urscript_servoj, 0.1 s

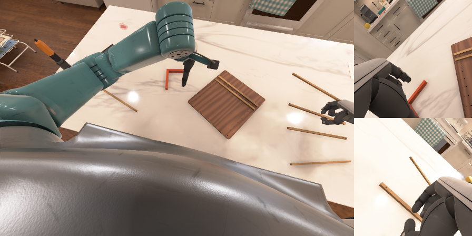R joints 6 57 9 90 53 -58 6, 476 -546 70, 0 0 -100, 99 -17 0, 6, tips 17 32 107, 18 62 108, 6 44 74. L joints 64 19 -59 124 28 -115 70, 454 57 206, 0 0 -100, -100 0 0, 72, tips 15 12 123, 15 -105 124, 6 -44 74. Torso joints 279. Base. Head 15 69. Camera 133 14 547, 35 9 -93, 25 -97 0
servoj([0.1127, 0.9952, 0.1531, 1.5694, 0.9311, -1.0208, 0.1020]) # right
rq_move(239) # right
set_thumb([0.017, 0.032, 0.107]) # right
set_index([0.018, 0.062, 0.108]) # right
set_middle([0.006, 0.044, 0.074]) # right
servoj([1.1135, 0.3249, -1.0226, 2.1636, 0.4885, -2.0089, 1.2152]) # left
rq_move(64) # left
set_thumb([0.015, 0.012, 0.123]) # left
set_index([0.015, -0.105, 0.124]) # left
set_middle([0.006, -0.044, 0.074]) # left
set_torso([0.279])
set_base([0.000, 0.000, 0.0000])
set_head([0.2535, 1.2000])

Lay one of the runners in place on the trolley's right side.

servoj([0.1792, 0.9835, 0.1067, 1.4872, 0.9417, -0.9998, 0.0508]) # right
rq_move(237) # right
set_thumb([0.017, 0.031, 0.106]) # right
servoj([1.1138, 0.3242, -1.0231, 2.1616, 0.4885, -2.0091, 1.2150]) # left
rq_move(65) # left
set_index([0.016, -0.106, 0.124]) # left
set_middle([0.006, -0.043, 0.075]) # left
set_base([0.000, 0.000, -0.0001])
